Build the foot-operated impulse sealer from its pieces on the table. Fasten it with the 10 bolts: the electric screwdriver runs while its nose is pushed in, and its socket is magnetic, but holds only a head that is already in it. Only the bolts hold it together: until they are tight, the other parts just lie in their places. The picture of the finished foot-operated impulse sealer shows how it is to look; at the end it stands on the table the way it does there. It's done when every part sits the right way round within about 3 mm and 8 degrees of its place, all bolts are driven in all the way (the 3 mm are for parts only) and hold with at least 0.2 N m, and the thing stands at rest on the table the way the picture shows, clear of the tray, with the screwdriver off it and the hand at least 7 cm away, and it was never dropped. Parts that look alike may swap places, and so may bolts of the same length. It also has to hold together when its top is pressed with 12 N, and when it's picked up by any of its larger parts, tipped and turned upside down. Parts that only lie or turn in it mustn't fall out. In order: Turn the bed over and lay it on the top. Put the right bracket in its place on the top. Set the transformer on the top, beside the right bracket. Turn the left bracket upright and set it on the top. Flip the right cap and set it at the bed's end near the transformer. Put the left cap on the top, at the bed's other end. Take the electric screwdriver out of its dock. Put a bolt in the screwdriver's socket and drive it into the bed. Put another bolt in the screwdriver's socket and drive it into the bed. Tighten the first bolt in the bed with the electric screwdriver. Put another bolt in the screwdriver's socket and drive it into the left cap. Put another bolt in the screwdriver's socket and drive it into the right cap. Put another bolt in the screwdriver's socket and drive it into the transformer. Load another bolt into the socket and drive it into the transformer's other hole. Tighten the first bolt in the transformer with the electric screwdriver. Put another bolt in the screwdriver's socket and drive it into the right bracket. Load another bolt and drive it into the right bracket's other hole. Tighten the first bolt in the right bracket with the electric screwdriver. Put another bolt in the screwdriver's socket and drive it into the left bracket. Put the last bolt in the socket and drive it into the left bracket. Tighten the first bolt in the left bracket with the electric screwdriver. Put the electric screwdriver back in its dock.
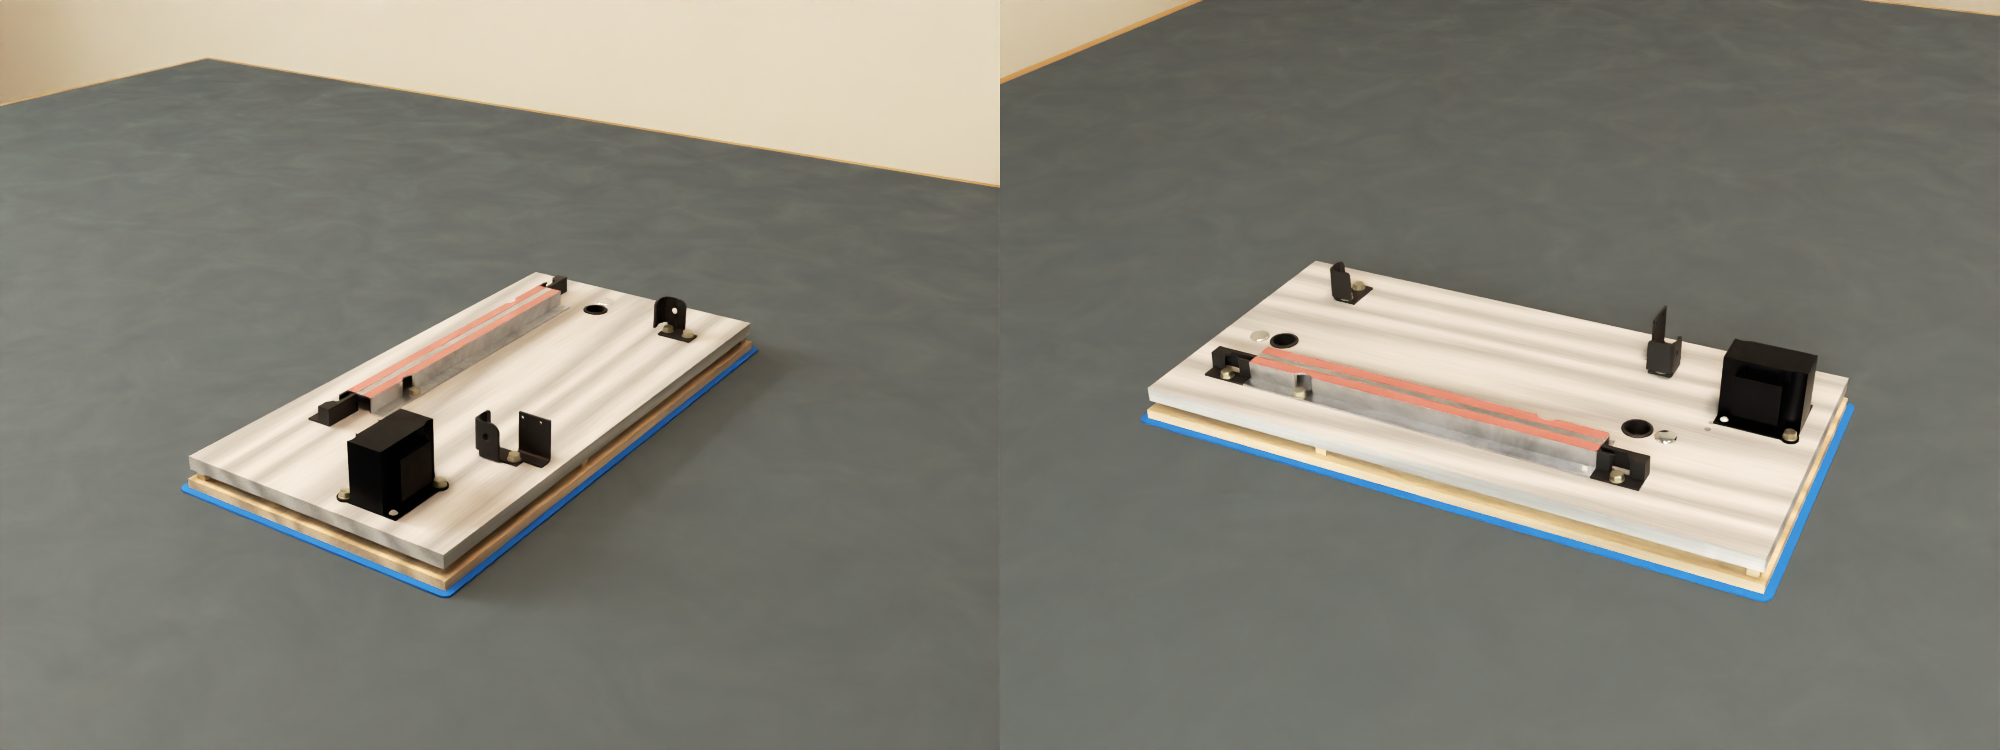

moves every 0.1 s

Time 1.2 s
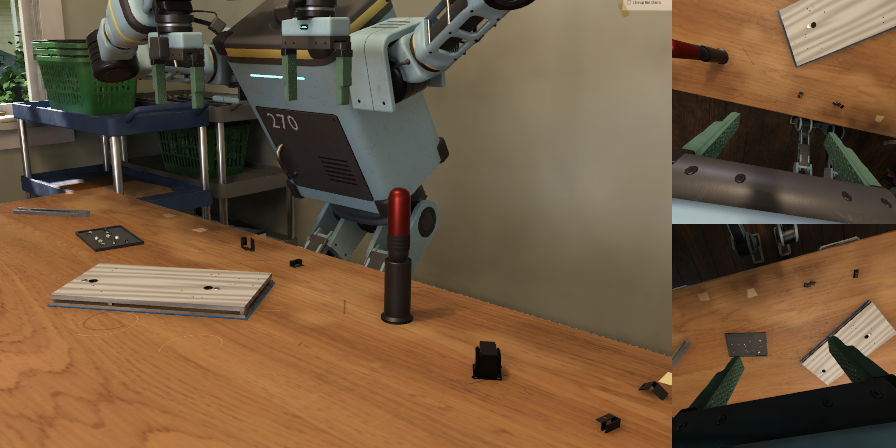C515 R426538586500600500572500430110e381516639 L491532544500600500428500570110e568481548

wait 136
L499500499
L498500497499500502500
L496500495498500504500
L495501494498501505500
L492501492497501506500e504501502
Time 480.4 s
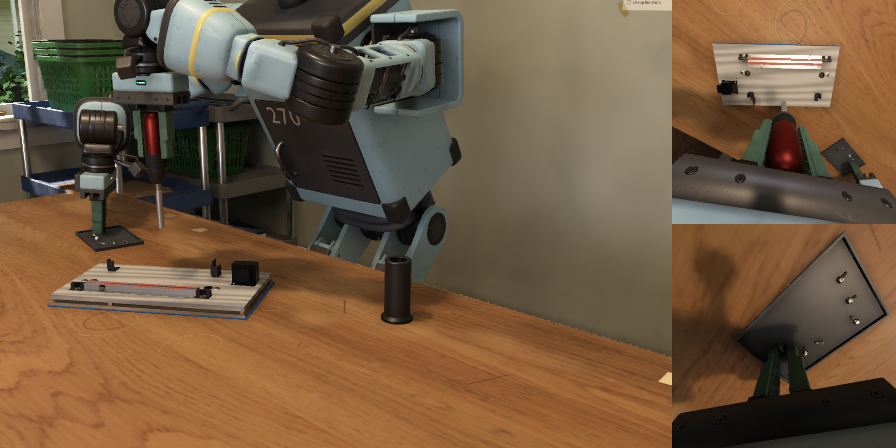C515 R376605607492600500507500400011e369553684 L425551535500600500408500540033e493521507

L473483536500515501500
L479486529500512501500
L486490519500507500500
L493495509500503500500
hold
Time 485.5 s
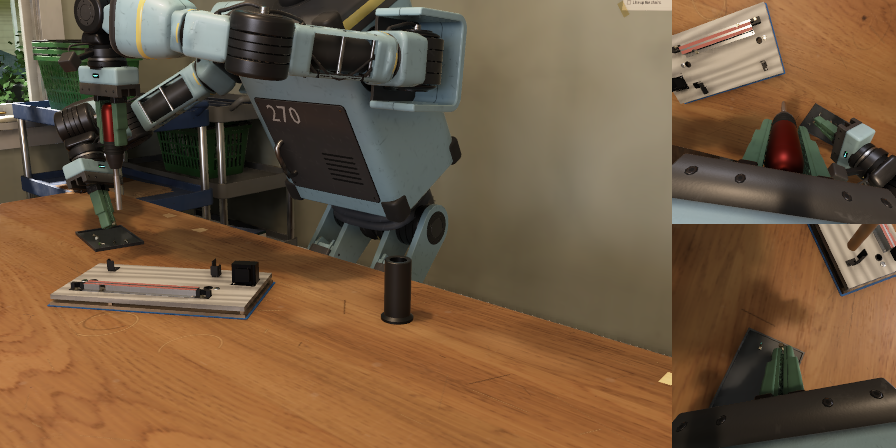C515 R389595584536585460462475411002e373560682 L402551560500600500423500563033e470509526

R516492471491511477500
R516491471492510476500
R517490472492509475500
R516490473493508475500
R515491474494507476500
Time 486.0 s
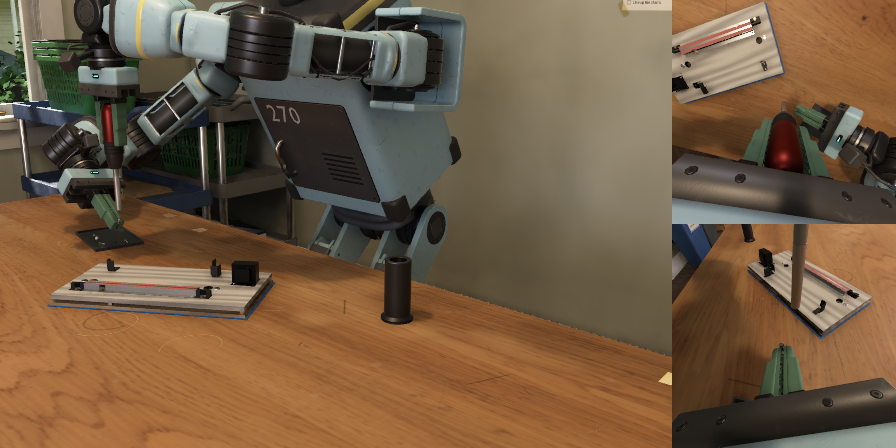C515 R398590568559555441437487424002e379570676 L402552560500600500423500563033e470509526

R514493477495505479500
R511495483496504483500
R506497490497503490500
R502498496498501496500
R501499499
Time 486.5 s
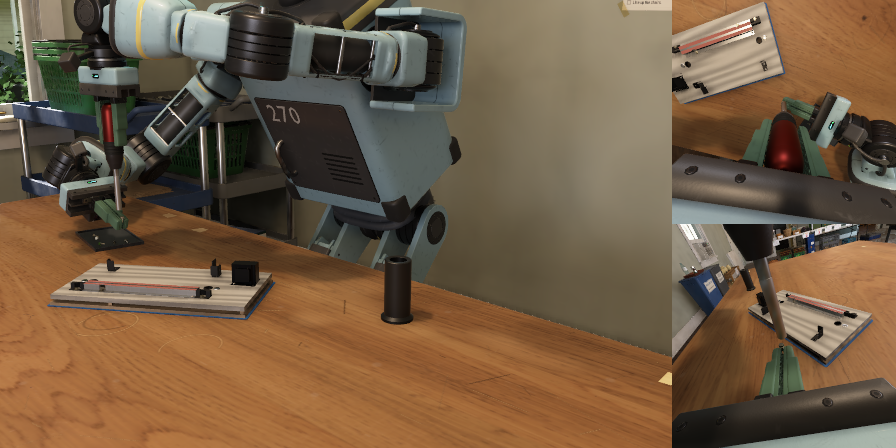C515 R403588560567535434430499428002e385577671 L402552560500600500423500563033e470509526

R500500500500500500500
hold
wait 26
L501500500
hold
L501501500
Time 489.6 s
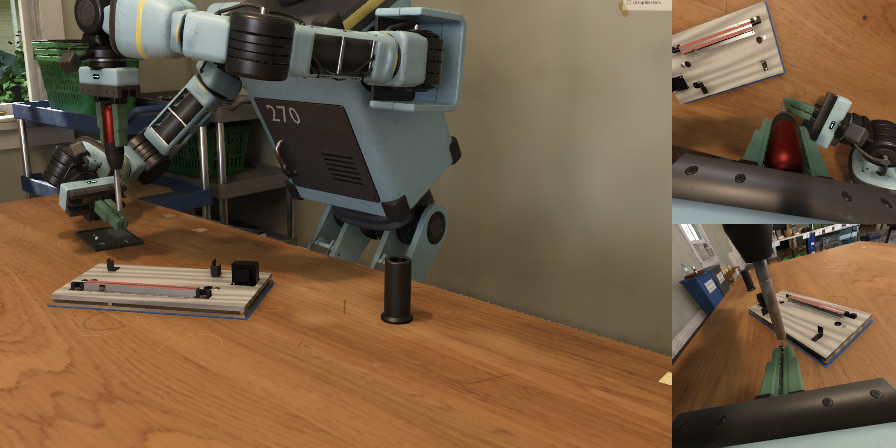C515 R403588560567535434430499428002e385577671 L402552560500600500423500563033e471509526

L501502501
L501502501
L501502501
L502502501
L502502501
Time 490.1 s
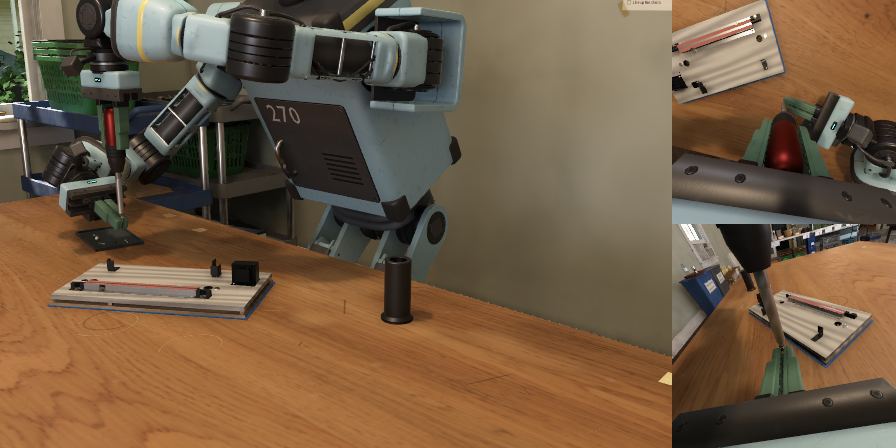C515 R403588560567535434430499428002e385577671 L403553560500600500423500563033e471510525

L501501500
L500501500
hold
L500500500
L500500500
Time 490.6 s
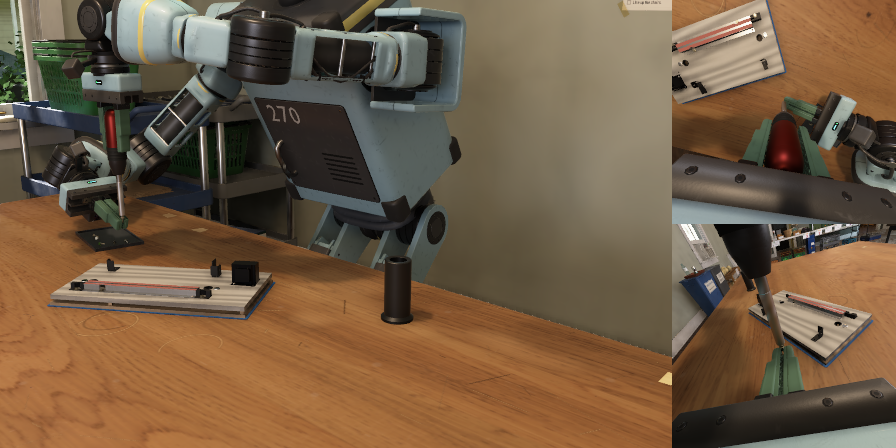C515 R403588560567535434430499428002e385577671 L403554560500600500423500563033e471511525

hold
L500500500
hold
L500500500
L500500500
hold
L500500500
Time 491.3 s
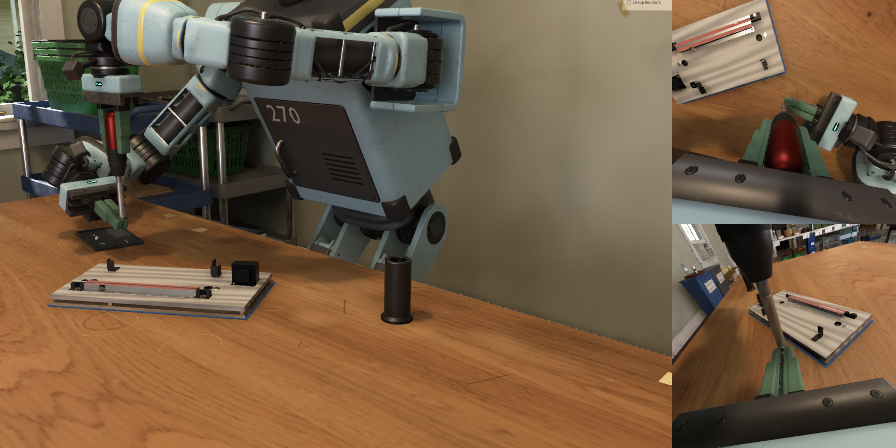C515 R403588560567535434430499428002e385577671 L403555560500600500423500563033e471511525

hold
L500499500
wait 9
L500500500
hold
hold
L501499500
hold
